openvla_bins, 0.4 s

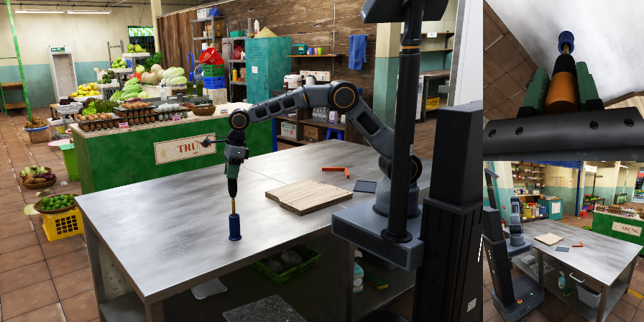R -36 42 1321, -16 96 24, -21 -27 94, 32. Base. Camera 1415, -4 -96 -28

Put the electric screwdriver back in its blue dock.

130 168 140 128 128 128 0 128 128 128
